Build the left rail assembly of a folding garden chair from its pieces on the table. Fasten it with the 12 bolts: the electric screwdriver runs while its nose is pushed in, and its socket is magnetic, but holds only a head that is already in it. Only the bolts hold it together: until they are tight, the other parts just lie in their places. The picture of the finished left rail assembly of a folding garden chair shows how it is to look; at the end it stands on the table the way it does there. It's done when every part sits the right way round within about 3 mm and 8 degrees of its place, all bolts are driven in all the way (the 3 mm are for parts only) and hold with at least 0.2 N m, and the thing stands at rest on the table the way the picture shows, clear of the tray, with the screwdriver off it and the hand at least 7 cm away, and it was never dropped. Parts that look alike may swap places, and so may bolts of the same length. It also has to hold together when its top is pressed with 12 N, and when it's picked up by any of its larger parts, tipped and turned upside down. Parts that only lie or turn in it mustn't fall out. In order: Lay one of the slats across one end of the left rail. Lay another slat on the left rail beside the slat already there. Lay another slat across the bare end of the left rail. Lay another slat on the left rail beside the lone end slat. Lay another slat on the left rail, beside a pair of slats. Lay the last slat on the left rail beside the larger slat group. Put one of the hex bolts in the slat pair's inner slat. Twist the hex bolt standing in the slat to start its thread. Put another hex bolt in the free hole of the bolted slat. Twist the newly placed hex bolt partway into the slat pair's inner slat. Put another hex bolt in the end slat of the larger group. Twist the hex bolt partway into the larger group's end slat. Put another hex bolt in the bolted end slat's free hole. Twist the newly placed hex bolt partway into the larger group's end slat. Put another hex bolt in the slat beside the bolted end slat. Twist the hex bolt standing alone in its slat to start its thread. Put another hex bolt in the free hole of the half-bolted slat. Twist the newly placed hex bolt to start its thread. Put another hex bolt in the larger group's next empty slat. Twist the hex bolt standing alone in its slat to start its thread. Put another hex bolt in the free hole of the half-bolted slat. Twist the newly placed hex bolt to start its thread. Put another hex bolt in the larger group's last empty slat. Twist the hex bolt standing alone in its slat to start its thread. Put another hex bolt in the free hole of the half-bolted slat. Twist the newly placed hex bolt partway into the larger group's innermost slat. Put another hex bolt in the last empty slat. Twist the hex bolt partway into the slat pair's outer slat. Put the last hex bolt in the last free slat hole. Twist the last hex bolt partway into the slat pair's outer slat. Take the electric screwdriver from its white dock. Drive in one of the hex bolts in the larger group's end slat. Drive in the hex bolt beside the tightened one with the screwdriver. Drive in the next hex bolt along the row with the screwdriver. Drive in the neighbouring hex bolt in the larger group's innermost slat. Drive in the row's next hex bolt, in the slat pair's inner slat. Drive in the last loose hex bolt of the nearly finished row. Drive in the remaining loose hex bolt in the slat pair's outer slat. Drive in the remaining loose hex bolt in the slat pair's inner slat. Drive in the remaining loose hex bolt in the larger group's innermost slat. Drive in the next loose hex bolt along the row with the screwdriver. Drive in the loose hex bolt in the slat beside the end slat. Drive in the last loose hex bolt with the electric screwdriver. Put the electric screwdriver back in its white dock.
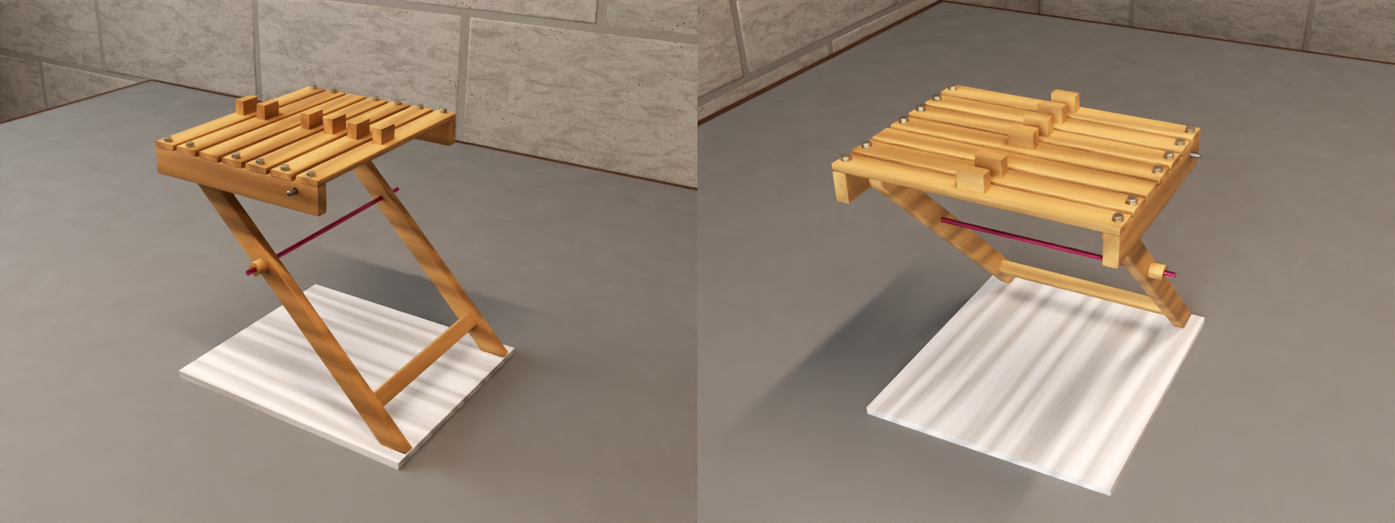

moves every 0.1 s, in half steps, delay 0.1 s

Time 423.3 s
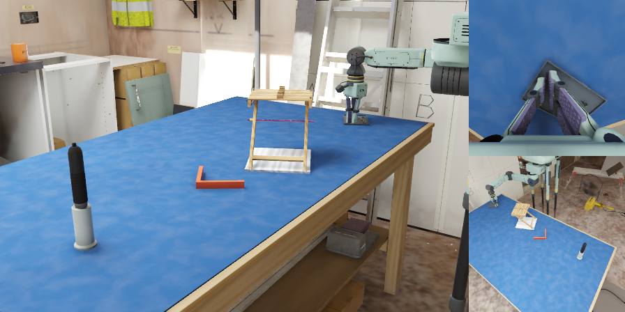C518 R616628748500600500459500591006e694560703

hold
hold
R500496500
R500494500
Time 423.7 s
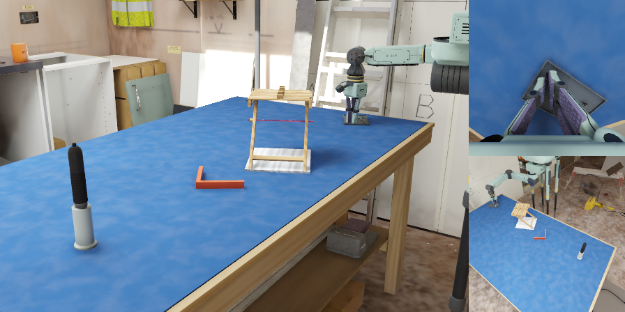C518 R616627748500600500459500591006e694560703

R500488498
R498480494
R490470486500502500500
R480462476500504500500
